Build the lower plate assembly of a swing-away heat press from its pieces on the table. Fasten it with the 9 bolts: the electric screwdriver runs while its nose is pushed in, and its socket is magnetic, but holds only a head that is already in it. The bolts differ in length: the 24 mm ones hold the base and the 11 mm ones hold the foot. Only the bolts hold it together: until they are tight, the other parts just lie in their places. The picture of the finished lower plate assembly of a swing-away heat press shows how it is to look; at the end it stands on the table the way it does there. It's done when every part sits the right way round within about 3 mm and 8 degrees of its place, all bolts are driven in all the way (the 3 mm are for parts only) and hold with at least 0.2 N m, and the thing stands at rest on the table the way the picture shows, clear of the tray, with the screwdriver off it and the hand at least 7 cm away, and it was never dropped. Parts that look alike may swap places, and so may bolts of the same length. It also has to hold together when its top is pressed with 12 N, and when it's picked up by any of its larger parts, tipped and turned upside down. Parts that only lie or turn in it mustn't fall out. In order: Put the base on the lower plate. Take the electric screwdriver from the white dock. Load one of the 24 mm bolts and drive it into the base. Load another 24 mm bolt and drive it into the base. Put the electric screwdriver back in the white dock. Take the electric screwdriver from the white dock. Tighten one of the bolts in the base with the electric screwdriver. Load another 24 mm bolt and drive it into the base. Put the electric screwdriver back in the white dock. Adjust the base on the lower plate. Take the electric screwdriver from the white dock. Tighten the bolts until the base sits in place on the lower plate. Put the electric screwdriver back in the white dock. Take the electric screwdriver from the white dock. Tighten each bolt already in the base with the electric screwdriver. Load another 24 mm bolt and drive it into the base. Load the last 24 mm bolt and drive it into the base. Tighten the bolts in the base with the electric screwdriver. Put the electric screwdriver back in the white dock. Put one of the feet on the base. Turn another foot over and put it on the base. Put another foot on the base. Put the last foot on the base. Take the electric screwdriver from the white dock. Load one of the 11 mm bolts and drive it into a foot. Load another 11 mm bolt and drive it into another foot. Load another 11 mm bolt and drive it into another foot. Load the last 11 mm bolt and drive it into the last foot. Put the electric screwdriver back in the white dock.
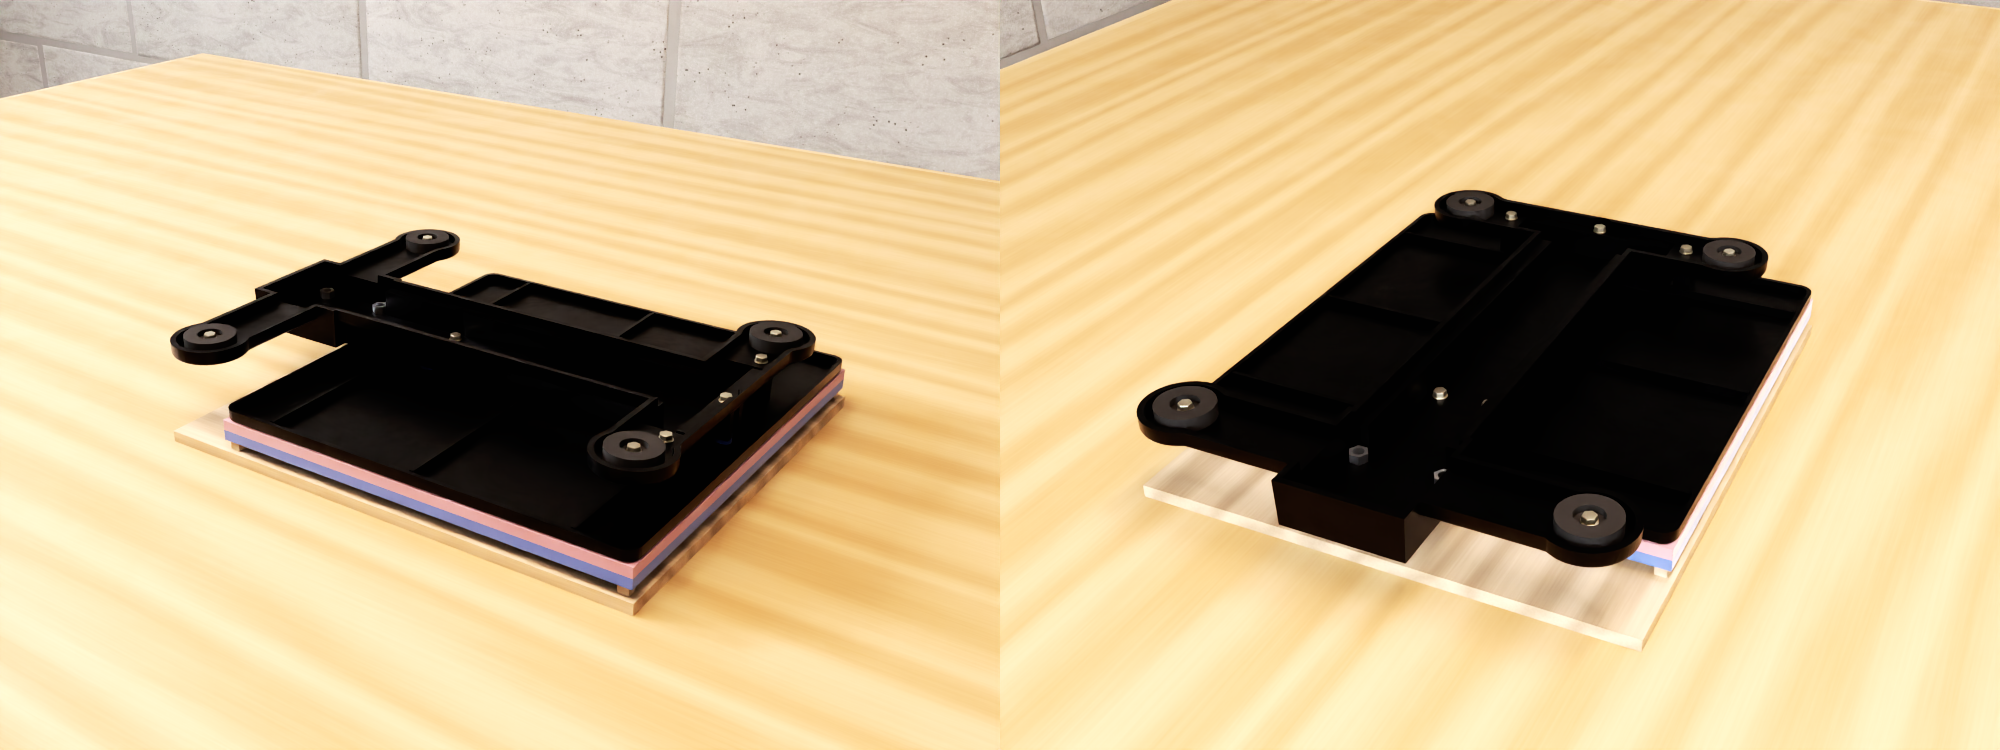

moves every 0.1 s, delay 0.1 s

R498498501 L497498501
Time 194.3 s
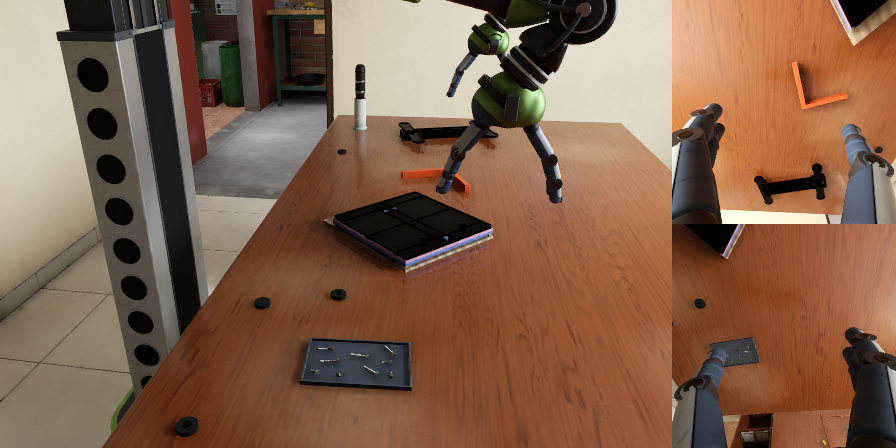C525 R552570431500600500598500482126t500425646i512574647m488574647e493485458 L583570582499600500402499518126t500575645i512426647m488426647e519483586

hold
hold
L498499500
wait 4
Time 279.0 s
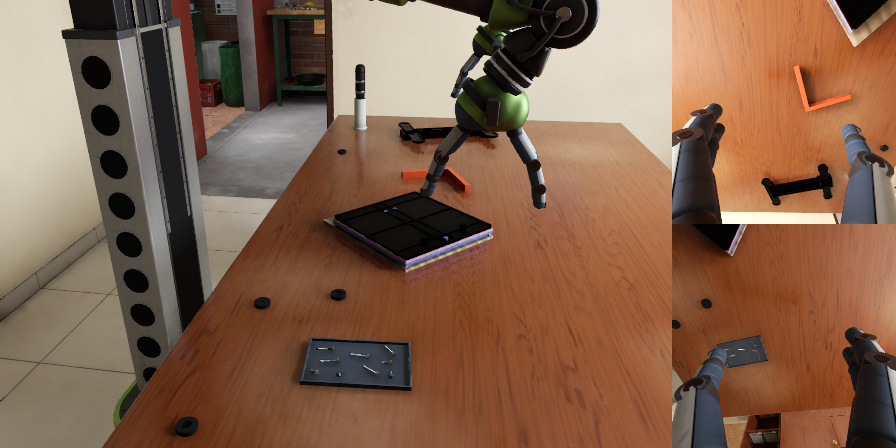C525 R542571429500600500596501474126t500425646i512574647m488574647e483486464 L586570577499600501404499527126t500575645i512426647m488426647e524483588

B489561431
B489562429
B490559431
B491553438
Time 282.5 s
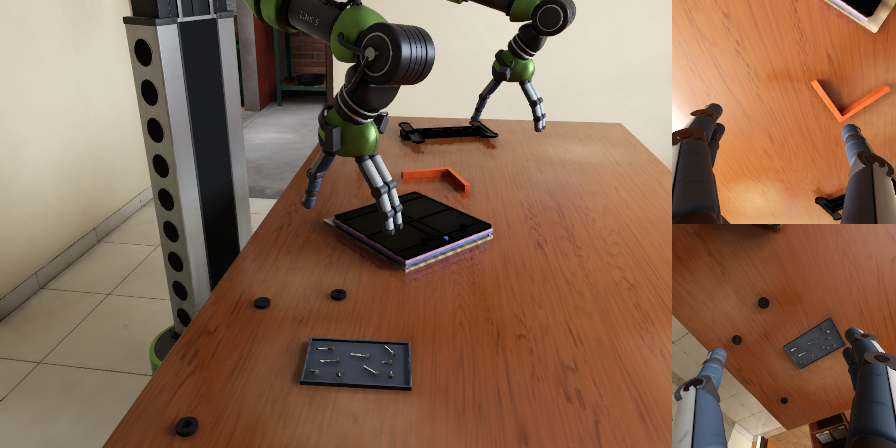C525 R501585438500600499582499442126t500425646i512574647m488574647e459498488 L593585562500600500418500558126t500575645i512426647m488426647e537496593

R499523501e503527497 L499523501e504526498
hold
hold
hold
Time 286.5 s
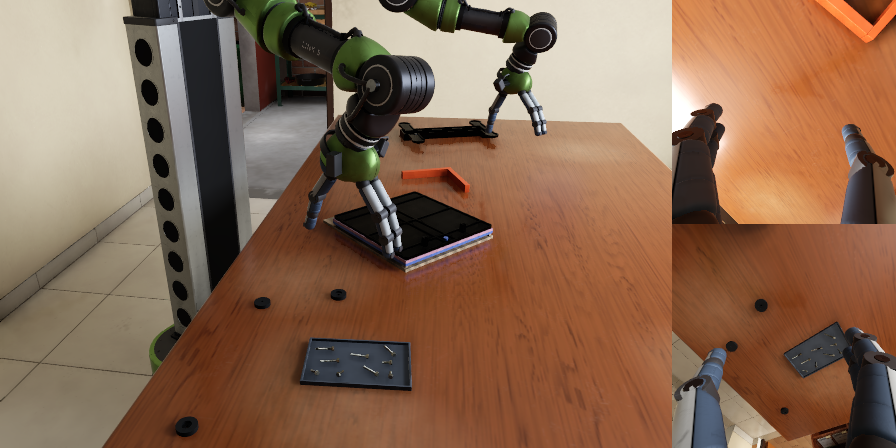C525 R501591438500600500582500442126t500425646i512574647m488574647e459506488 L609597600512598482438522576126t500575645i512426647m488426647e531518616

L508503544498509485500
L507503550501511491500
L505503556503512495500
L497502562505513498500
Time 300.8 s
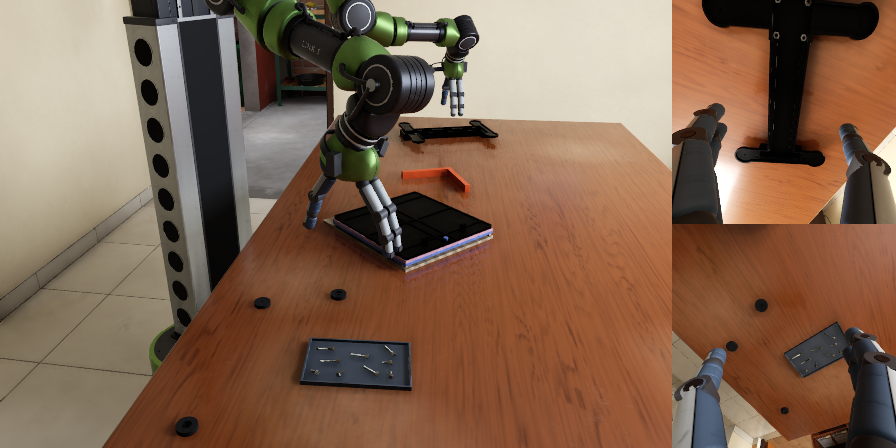C525 R501591438500600500582500442126t500425646i512574647m488574647e460505487 L585603686499600500489499599117t500566649i512432649m488432649e507531641

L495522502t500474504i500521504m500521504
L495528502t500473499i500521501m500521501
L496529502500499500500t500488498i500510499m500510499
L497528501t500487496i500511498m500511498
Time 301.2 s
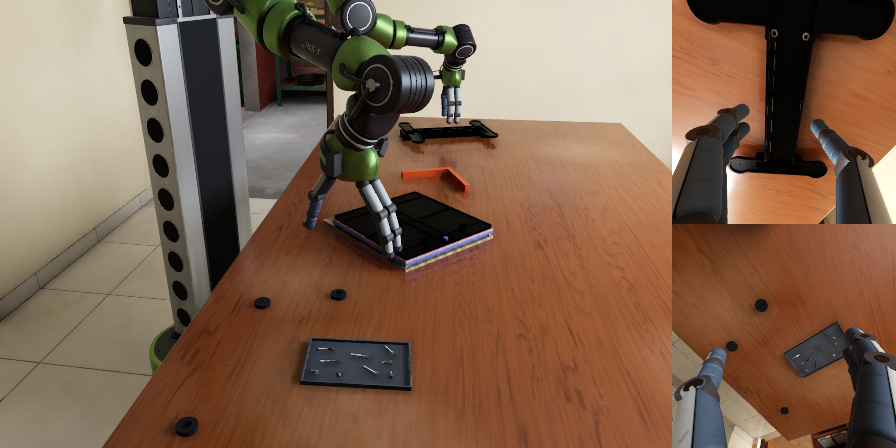C525 R501591438500600500582500442126t500425646i512574647m488574647e460505487 L584611687500600500488500599059t500534651i512458652m488458652e508531641

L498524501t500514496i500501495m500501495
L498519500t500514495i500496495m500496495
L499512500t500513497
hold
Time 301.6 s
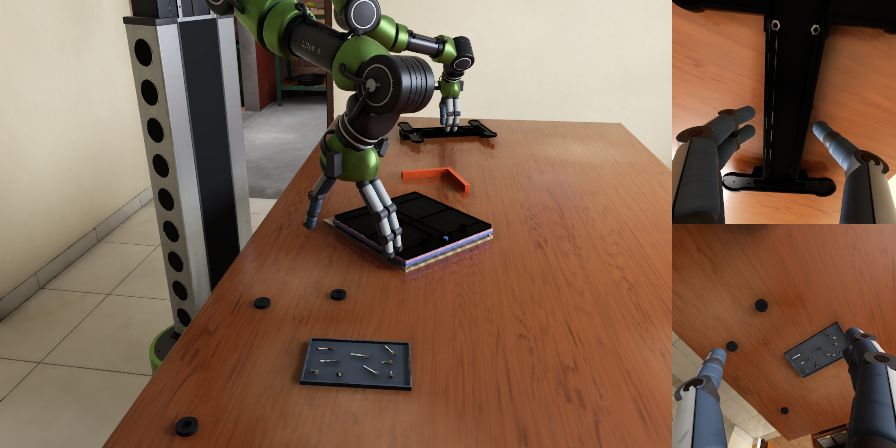C525 R501591438500600500582500442126t500425646i512574647m488574647e460505487 L583618687500600500488500599070t500545646i512458647m488458647e510530642

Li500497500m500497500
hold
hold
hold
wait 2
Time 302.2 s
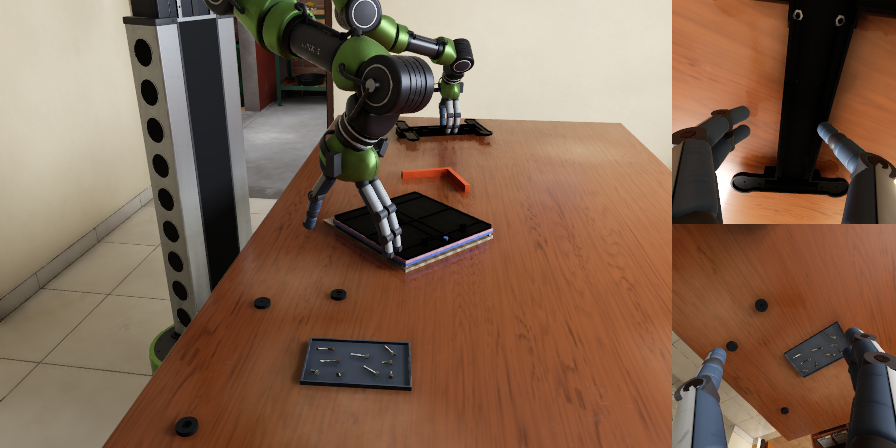C525 R501591438500600500582500442126t500425646i512574647m488574647e460505487 L583618687500600501488499599074t500546645i512455647m488455647e511530642

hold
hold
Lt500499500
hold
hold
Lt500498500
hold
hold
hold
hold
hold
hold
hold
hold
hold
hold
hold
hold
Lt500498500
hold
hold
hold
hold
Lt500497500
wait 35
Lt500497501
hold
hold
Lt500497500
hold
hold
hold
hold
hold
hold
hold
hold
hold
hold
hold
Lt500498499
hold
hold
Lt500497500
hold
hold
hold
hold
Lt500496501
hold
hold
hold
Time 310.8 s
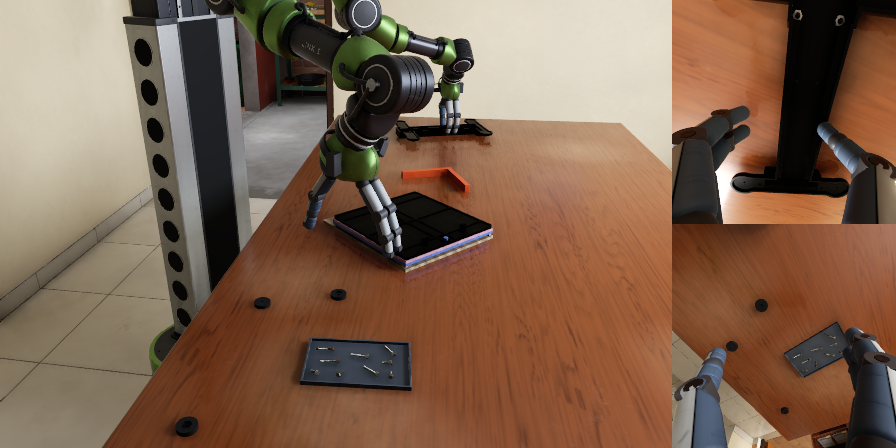C525 R501591438500600500582500442126t500425646i512574647m488574647e460505487 L583618687500600501488499599074t500546646i512455647m488455647e511530642

hold
hold
hold
hold
hold
hold
Lt500496500
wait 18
Lt500495500
hold
hold
hold
hold
hold
hold
hold
hold
hold
Lt500496500
hold
hold
hold
hold
hold
hold
hold
hold
hold
hold
hold
hold
hold
L499500499
L499498499
L498496499
L498492499t500495500
L497489502
L495489506t500497500
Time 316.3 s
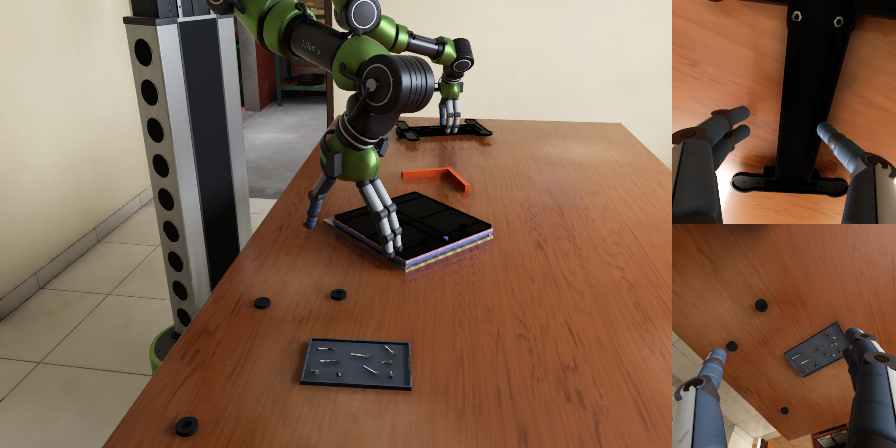C525 R501591438500600500582500442126t500425646i512574647m488574647e460505487 L583618687499600501488499599072t500544646i512455647m488455647e509530642

L493492510t500502500
L491497513t500504500
L491502514
L492507511
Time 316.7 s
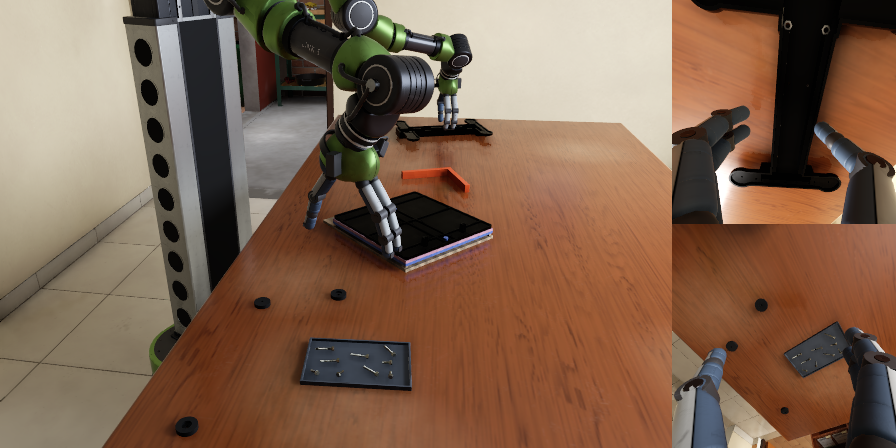C525 R501591438500600500582500442126t500425646i512574647m488574647e460505487 L581615689500600500488500599073t500545646i512455647m488455647e508531643

L494509508
L496508504
L498506502
hold
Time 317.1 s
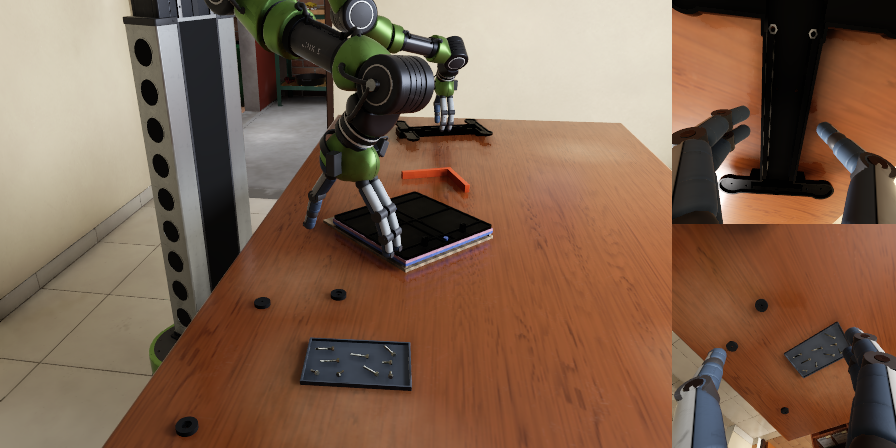C525 R501591438500600500582500442126t500425646i512574647m488574647e460505487 L580618692499600500488500599074t500546646i512455647m488455647e508530643

hold
hold
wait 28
L499501500
L499502500
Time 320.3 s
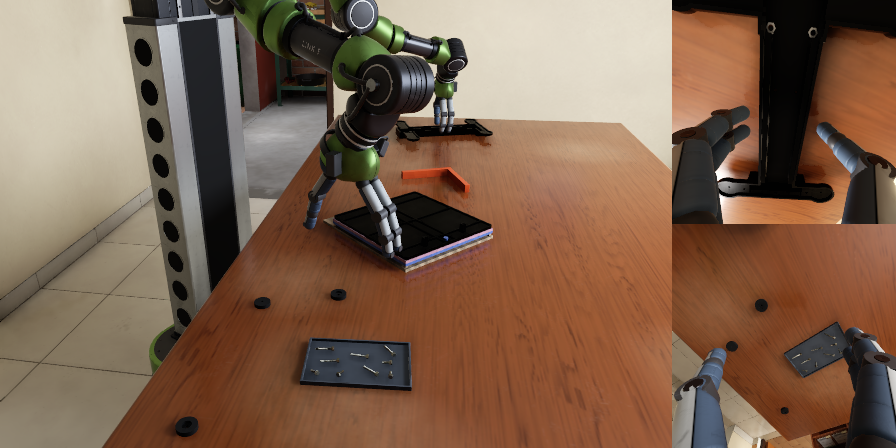C525 R501591438500600500582500442126t500425646i512574647m488574647e460505487 L580619692500600500488500599074t500546645i512455647m488455647e508530644

L500504500
L500505500
L500504500
L500503499499500500500
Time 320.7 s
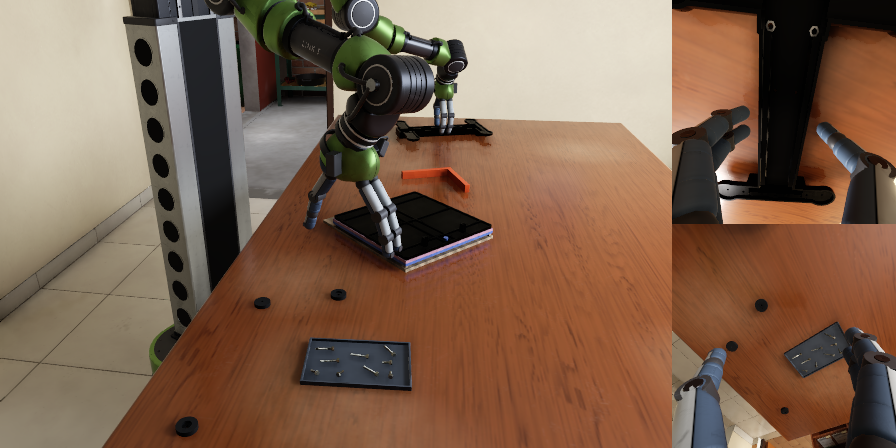C525 R501591438500600500582500442126t500425646i512574647m488574647e460505487 L580620692500600500488500599074t500546646i512455647m488455647e509530644

hold
hold
hold
Lt500495500i500505500m500505500
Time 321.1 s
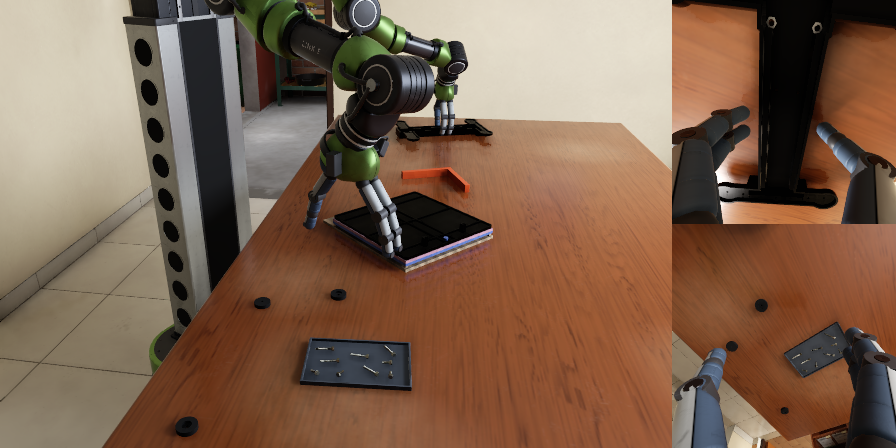C525 R501591438500600500582500442126t500425646i512574647m488574647e460505487 L580621692499600500488500599074t500546645i512455647m488455647e510530644

hold
Lt500495500
Lt500495500i500505500m500505500
Lt500495500i500505500m500505500
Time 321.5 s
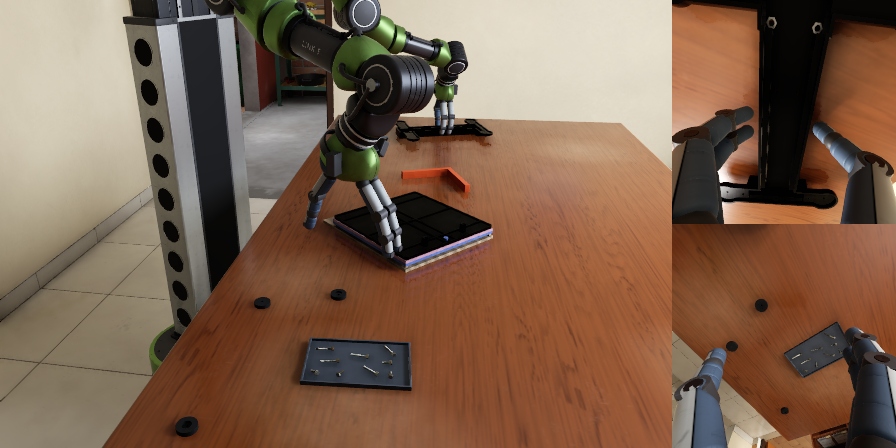C525 R501591438500600500582500442126t500425646i512574647m488574647e460505487 L580621692499600500488500599063t500540646i512460647m488460647e510530644

Lt500495500i500505500m500505500
Lt500495500i500505500m500505500
Lt500495500i500505500m500505500
Lt500500499i500505500m500505500
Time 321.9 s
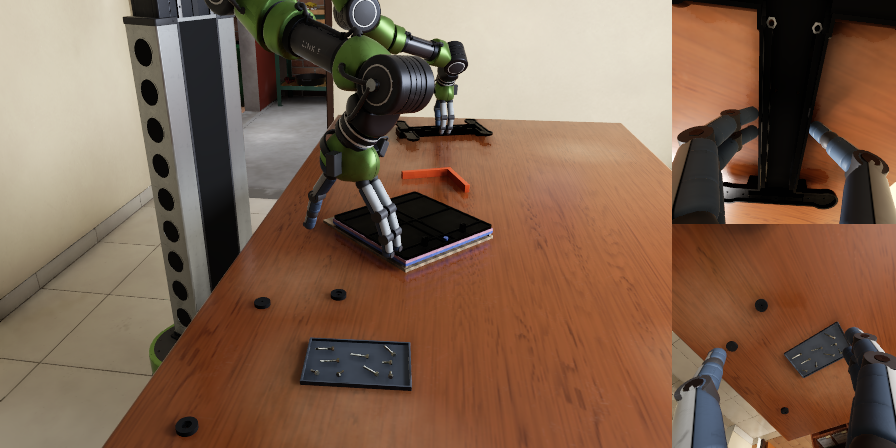C525 R501591438500600500582500442126t500425646i512574647m488574647e460505487 L580621692499600499488500599054t500536645i512465647m488466647e510530644

Lt500494499i500505499m500505499
Lt500480495i500515497m500515497
Lt500467489i500524493m500524493
Lt500464486i500527492m500527492
Lt500464486i500528491m500528491
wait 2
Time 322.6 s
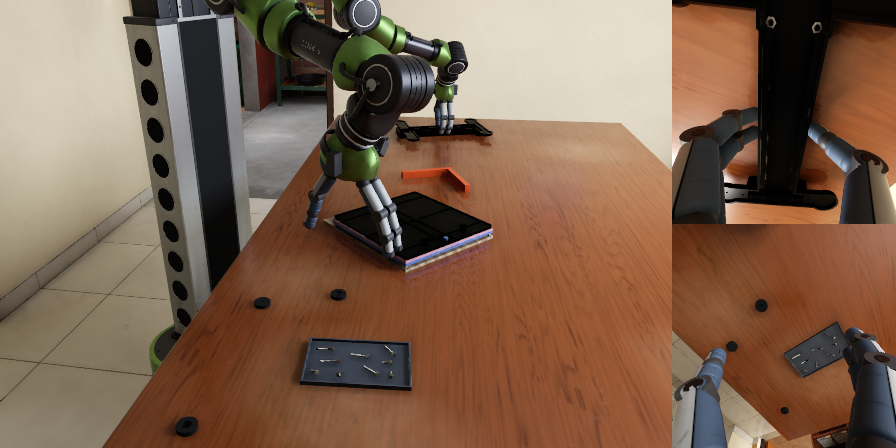C525 R501591438500600500582500442126t500425646i512574647m488574647e460505487 L580621692499600499488501599049t500533644i512467646m488467646e510530644

Li500529492
hold
hold
hold
hold
hold
hold
hold
hold
hold
hold
Lt500466487i500529491
hold
hold
hold
hold
hold
hold
hold
hold
hold
hold
hold
hold
hold
hold
hold
hold
Lm500529491
hold
hold
hold
hold
hold
hold
hold
hold
hold
hold
hold
hold
hold
hold
hold
hold
hold
hold
hold
hold
hold
hold
hold
hold
Lt500466488
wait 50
R499500500 L499498500
R501500498499500498500 L499496500
R504501497498498497500 L499492500
R507503499498496496500 L499487500
R510506505499492496500 L499481500
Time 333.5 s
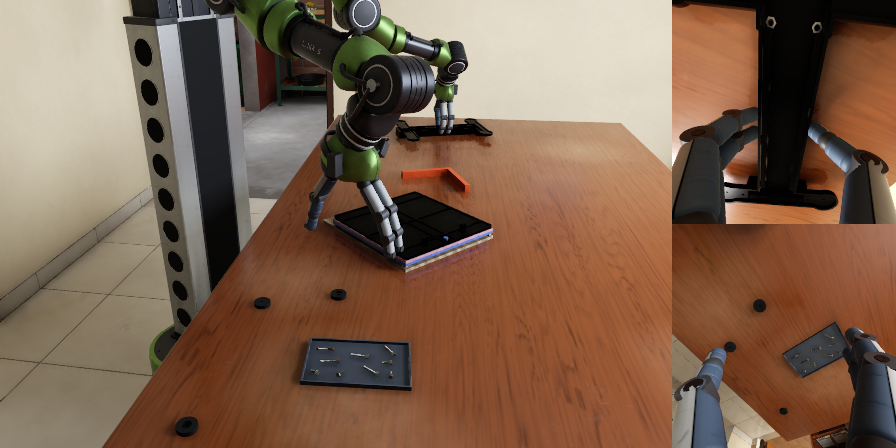C525 R502591438501600499582498443126t500425646i512574647m488574647e460505487 L580620692499600499488500599049t500533644i512466646m488467646e509530644

R513509515502486497500 L498474500
R515511525504481497500 L498469500
R514512534504478496500 L498467498500500499500
R511512539502477493500t500502500i500499500m500499500 L497468494500501499500
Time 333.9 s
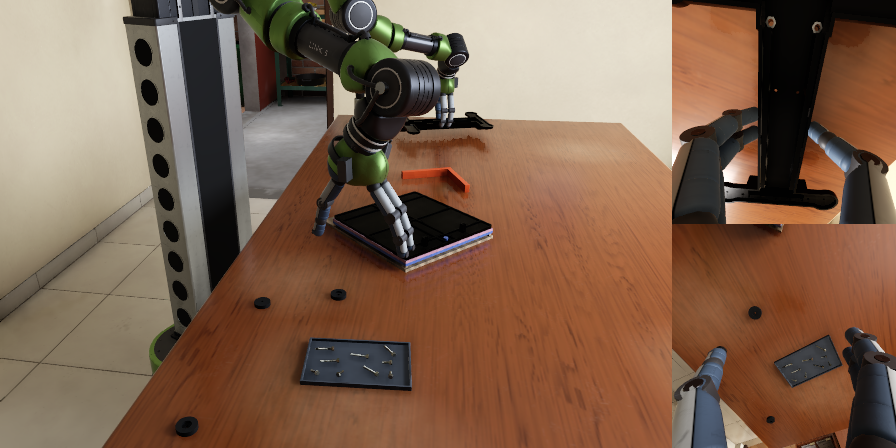C525 R507594442505600501589496456126t500425646i512574647m488574647e462506491 L580613692500600500488500599049t500533644i512466646m488467646e506531643

R506510539496479489500t500505502i500496501m500496501 L495471486500502498500
R503508536491481484500t500508503i500493502m500493502 L491476477501503498500
R500507532486483480500t500499500i500501500m500501500 L488482465501504497500
R500506532484483478500t500497498i500502499m500502499 L485487456501505497500
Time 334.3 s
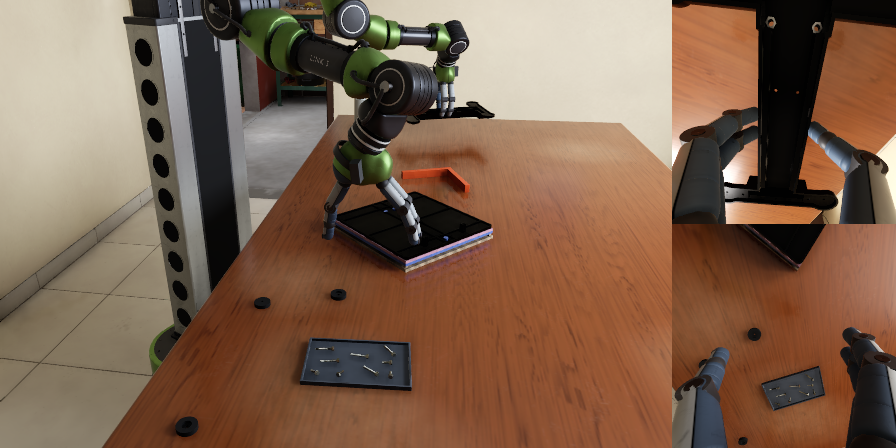C525 R510597454516599499596484477121t500431648i512569648m488569648e451522506 L579605687501600500490500599049t500533644i512466646m488467646e499534639

R502507536486480481500t500496498 L483491448500507497500
R505509543489476485500 L481493444500508497500
R508511551493470491500 L481494442499509497500
R510513558497465497500 L481495441499509497500
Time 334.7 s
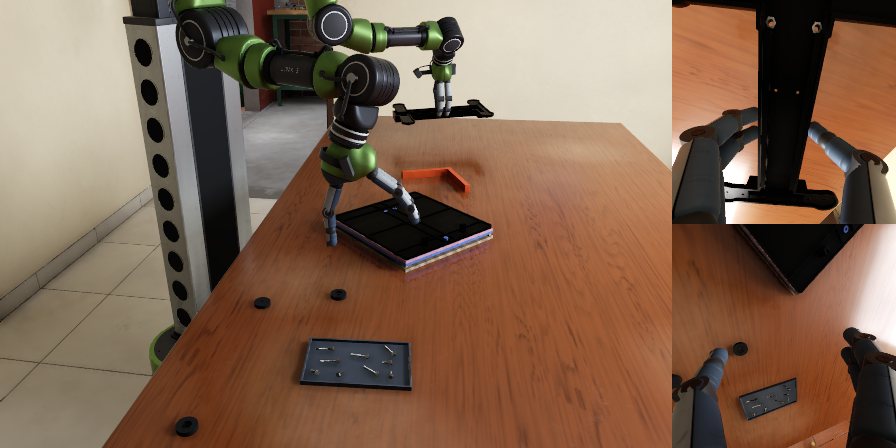C525 R512600465536593492593464502126t500427646i512572647m488572647e437532521 L574602672505600501497499600049t500533644i512466646m488467646e487537632

R511514563499461501500 L481495441499510498500
R511515565499459504500t500501500i500499500m500499500 L480496441499511499500
R509514566499458505500t500505501i500496501m500496501 L480496441499512499500
R505511564499458505500t500509503i500493502m500493502 L480496441498513499500
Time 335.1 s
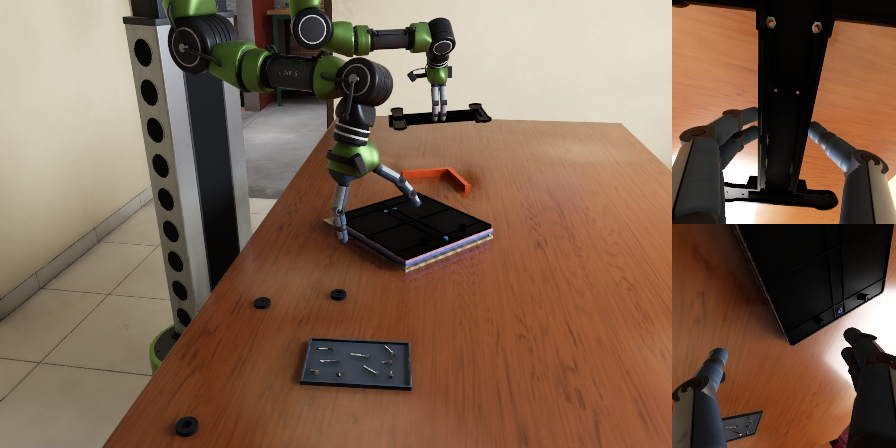C525 R515604485536593505585465540126t500427646i512571647m488571647e433534528 L569601653507600500508500600049t500533644i512466646m488467646e477538629

R497505561498458504500t500500499i500500499m500500499 L480496441498513499500
R487499557496458503500i500502499m500502499 L480496441498514500500
R475491552494458501500t500496498i500503499m500503499 L480495441498515500500
R465485547493458500500i500501500m500501500 L480495441498515500500
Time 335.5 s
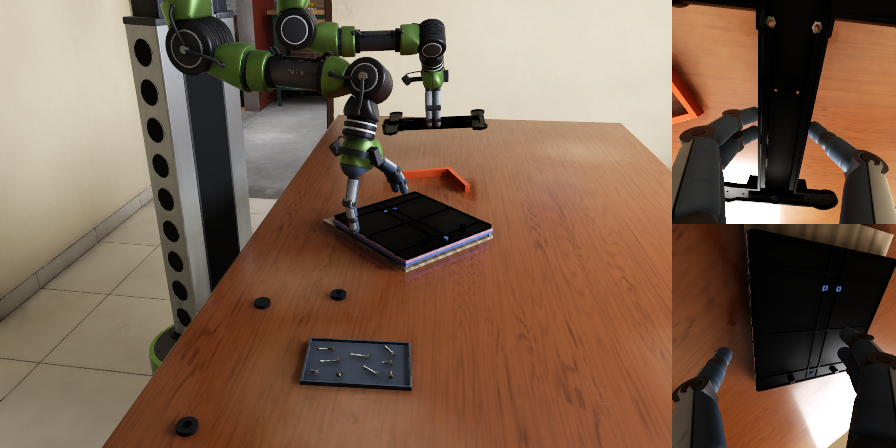C525 R514606504526595516560471574123t500430646i512570647m488570647e427536534 L563601635507600498522500598049t500533644i512466646m488467646e469538630

R457481543492458499500 L480496440498516500500
R453478540491458500500t500501500i500499500m500499500 L480495440499516500500
R453477538490458501500 L480496440499516500500
R454476537489458502500t500502500 L480496441499516500500t500466489
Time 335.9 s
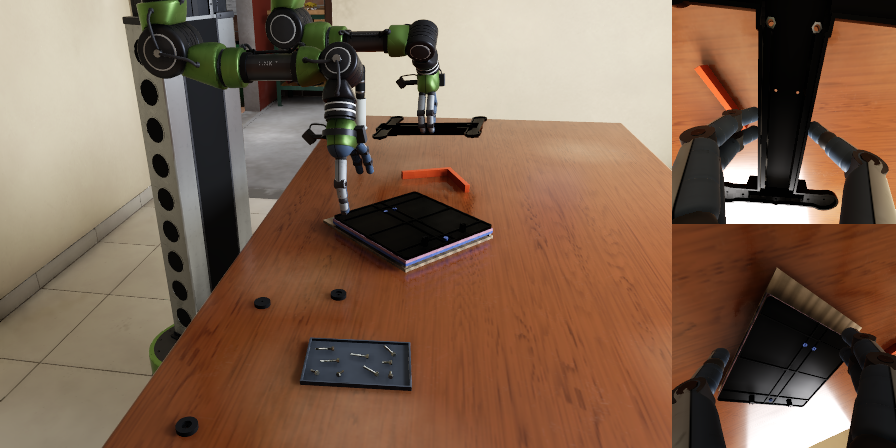C525 R502600517518597518521478595123t500429645i512570647m488570647e408538540 L557600617507600496538501593049t500533644i512466646m488467646e466537633

R456477535489458503500t500501500 L481496441498516500500
R458478534489459504500i500499500m500499500 L481496441498516500500
R460480532489460504500 L481495440498515500500i500529490
R463481530489462504500 L481494440498515500500t500466488
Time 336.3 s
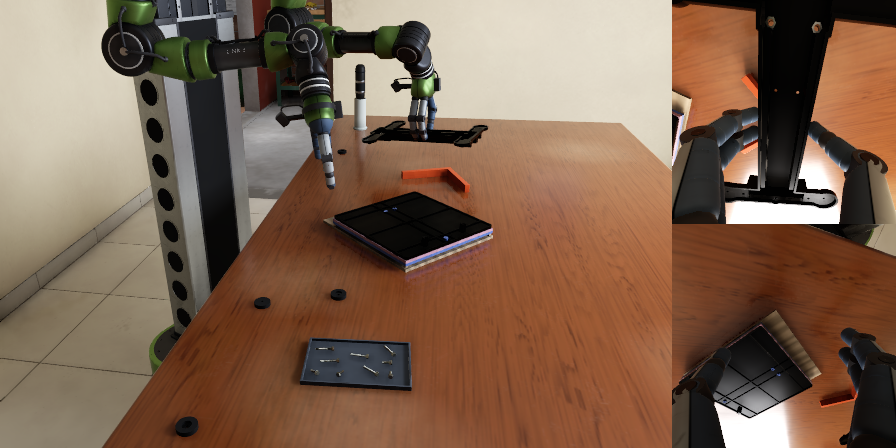C525 R488594528508599512477491597121t500431645i512569647m488569647e391536539 L552599598507600494553502585049t500533645i512467646m488467646e468537634

R468484526490466504500 L481494440499514500500
R474487521492471503500 L481495440499513500500
R481491515494479503500 L481495440499513501500
R487494510496486502500 L481495440498512501500
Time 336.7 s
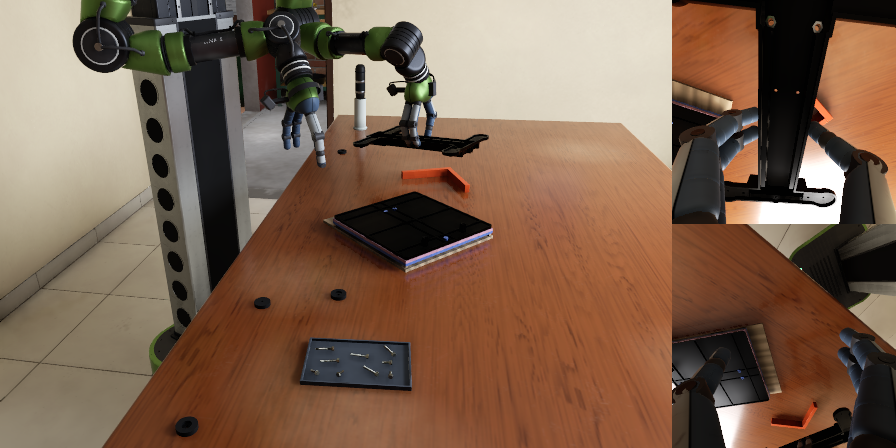C525 R478589536501600502444499583120t500431645i512568647m488568647e382533534 L546598580506600493565502576049t500533645i512467646m488467646e472538632

R493496506498492501500 L481495440499511501500
L481496441499510501500i500529491
L481496441500509501500
L481496441500509501500
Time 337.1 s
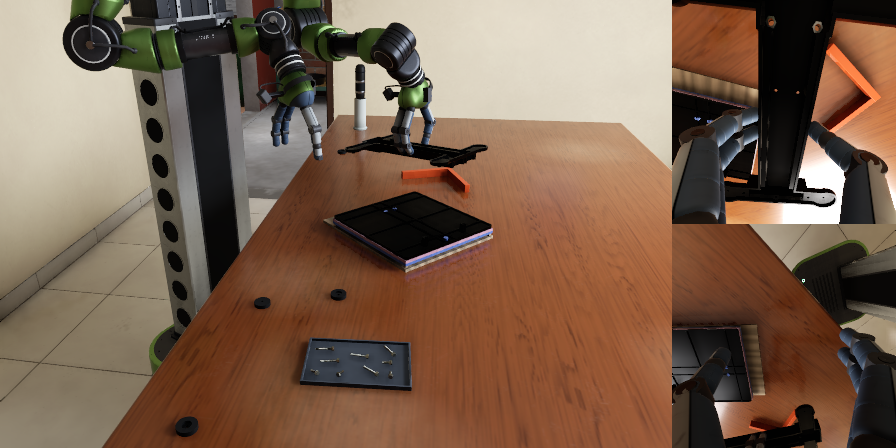C525 R476587537500600499437500577120t500431645i512568647m488568647e381533532 L541597561504600491573503568049t500533645i512467646m488467646e478538624

L480495441500508501500
L481495441501507501500
L481494441502506502500
L481495442503506502500
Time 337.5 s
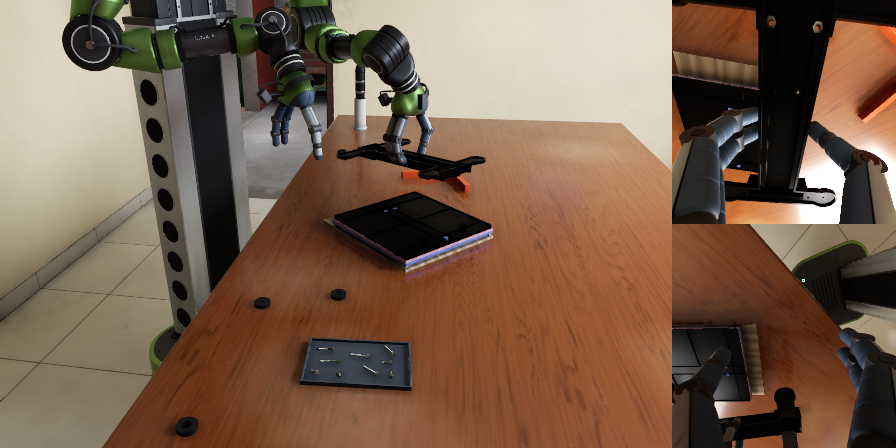C525 R476587538500600500437500577120t500431645i512568647m488568647e381533532 L535596542502600492579503562049t500533645i512467646m488467646e483536612

L482497445504505502500
L484500451504504502500
L487505461504503502500
L490510471503502501500
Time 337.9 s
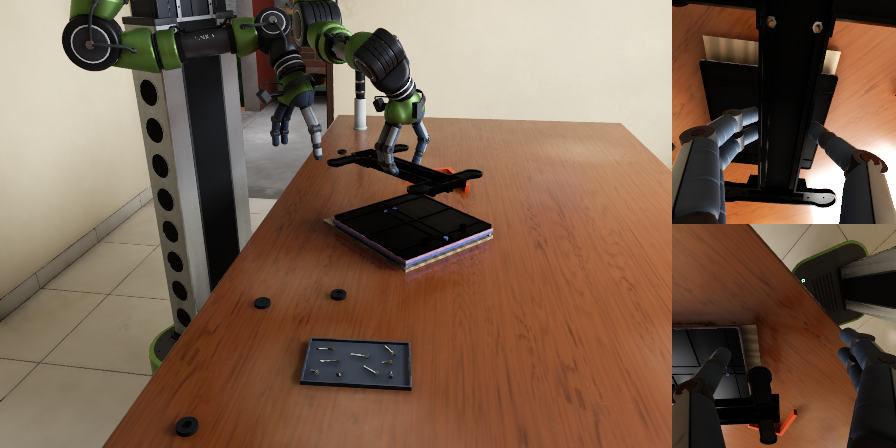C525 R476588537500600500437500577120t500431645i512568647m488568647e381533532 L530596526500600497582502557049t500533645i512467646m488467646e486531596

R499500501 L494515483502501501500
L497518491
L499519497
L499516500
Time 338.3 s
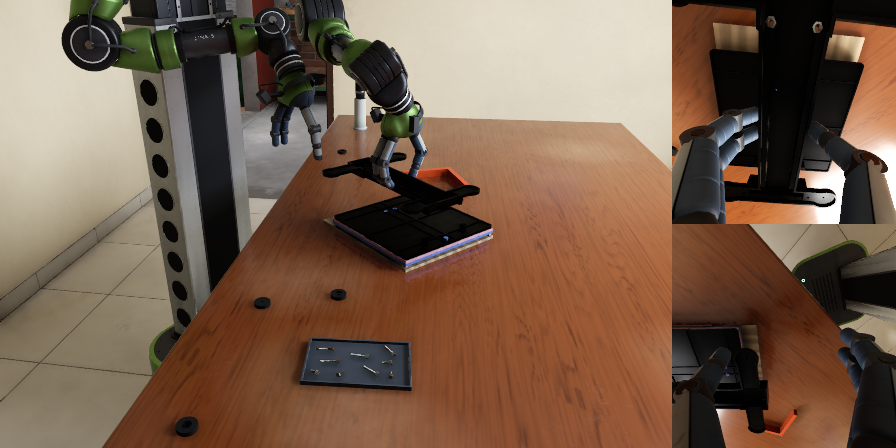C525 R476588537500600500437500577120t500431645i512568647m488568647e380532532 L529601519499600500583501556049t500533645i512467646m488467646e488528590

L499513501
L499508501
hold
hold
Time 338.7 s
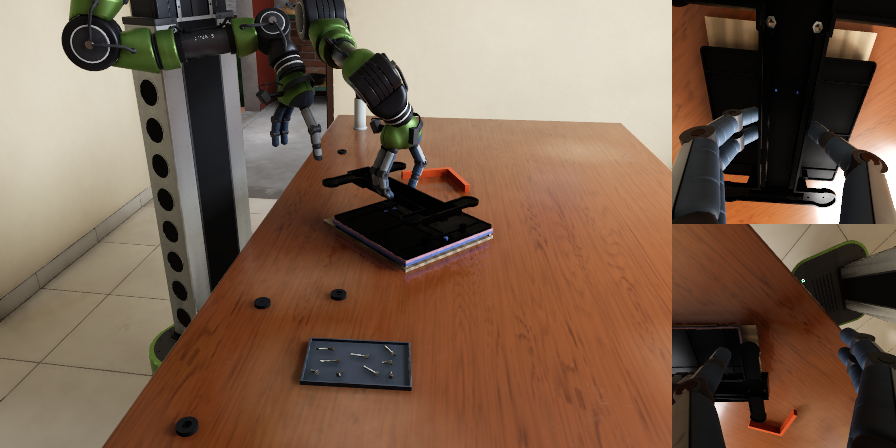C525 R476588537500600500437500577120t500431645i512568647m488568647e380532532 L528605519499600500583501556049t500533645i512467646m488467646e488528589

hold
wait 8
Lm500529490
hold
hold
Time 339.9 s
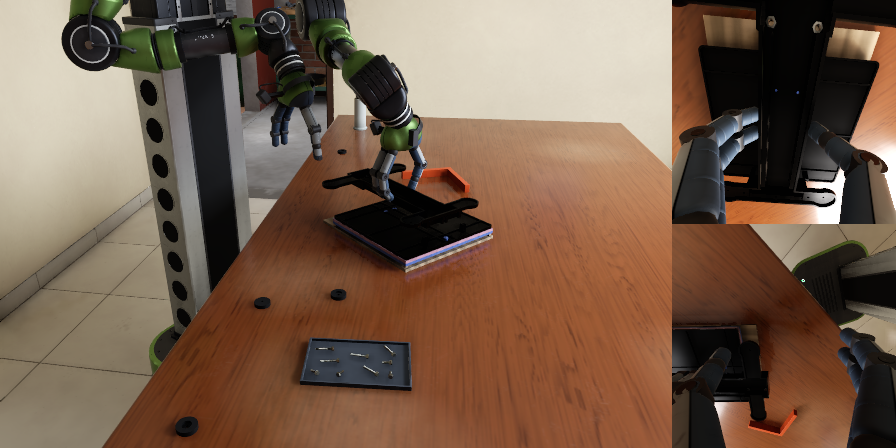C525 R476588537500600500437500577120t500431645i512568647m488568647e380532532 L528606519499600499583501556049t500533645i512467646m488467646e488528589

hold
hold
hold
hold
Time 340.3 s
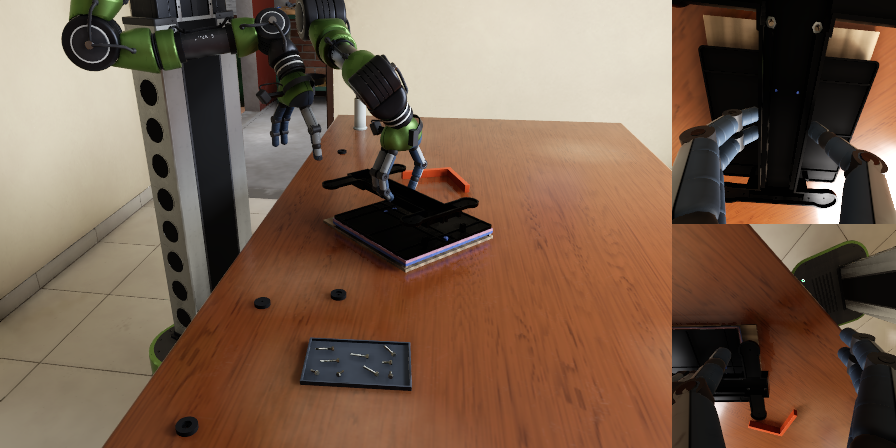C525 R476588537500600500437500577120t500431645i512568647m488568647e380532532 L528606519499600499583501556049t500533645i512467646m488467646e488528589

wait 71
Lt500469490i500527492m500527492
L500499500t500471491i500525492m500525492
L501500500t500472492i500524493m500524493
L501502499t500473492i500523493m500523493
L502504498t500473493
L502505497499501500500t500474493i500522494m500522494
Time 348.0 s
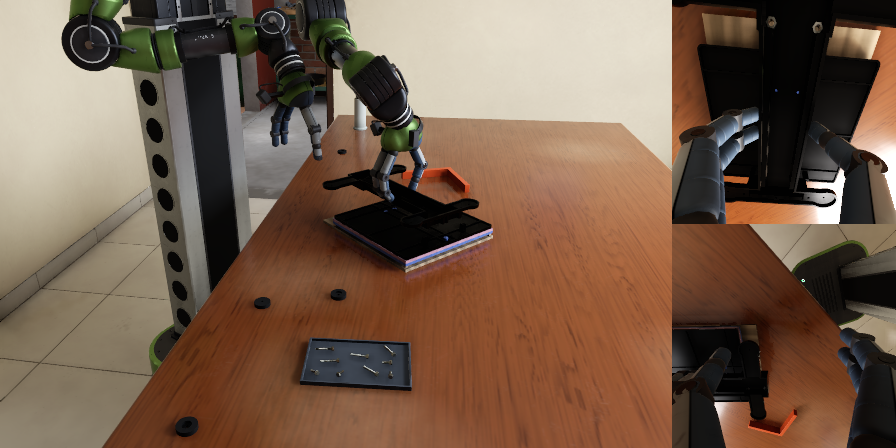C525 R476588537500600500437500577120t500431645i512568647m488568647e380532532 L529607519499600499583501556050t500534645i512467646m488467646e488527588

L502505498
L501503499
L501502500
L500500500m500521494
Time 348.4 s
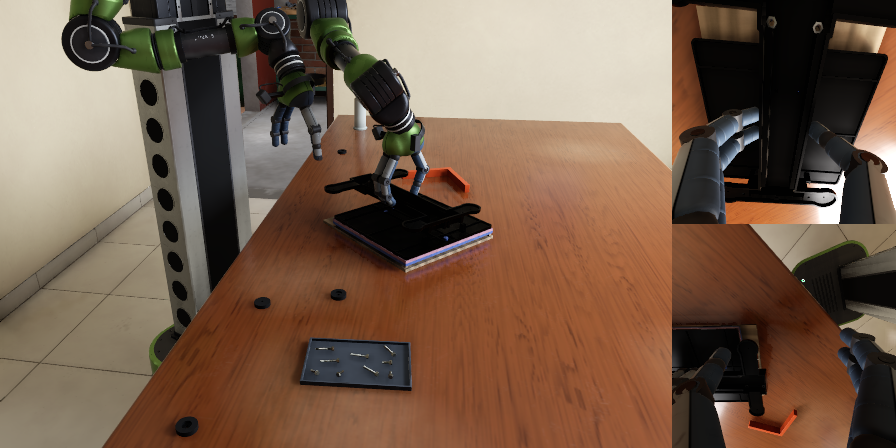C525 R476588537500600500437500577120t500431645i512568647m488568647e380532532 L529608518499600499583502556050t500534645i512467646m488467646e489527587

Li500521494
hold
hold
hold
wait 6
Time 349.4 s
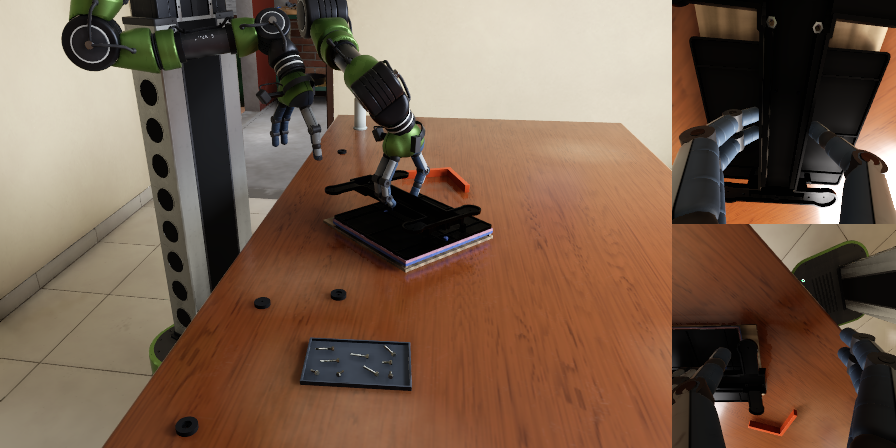C525 R476588537500600500437500577120t500431645i512568647m488568647e380532532 L529609518499600499583502556050t500534645i512467646m488467646e489526587

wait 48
Li500521495
hold
hold
hold
hold
hold
hold
hold
hold
hold
L500499501500499499500
L500500501
L500501502500498498500
L500502502500498498500
L500503502
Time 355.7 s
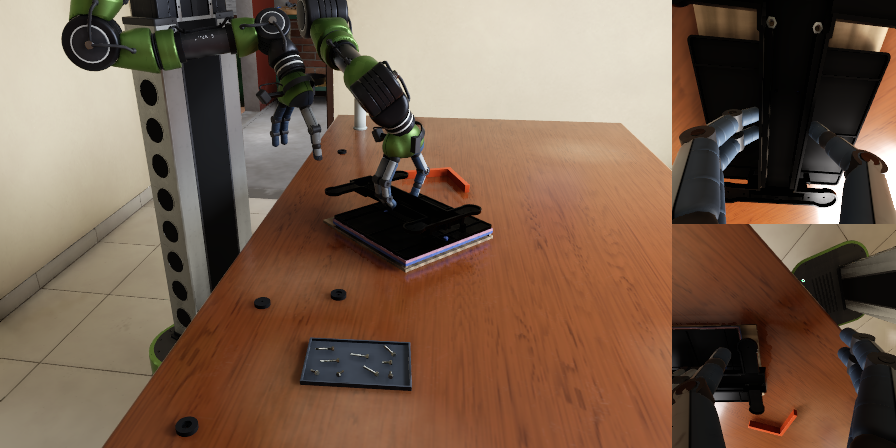C525 R476588537500600500437500577120t500431645i512568647m488568647e380532532 L530609518500600499582501557050t500534645i512467646m488467646e489526587

L500504501
L500504501
L500505501
L500505502
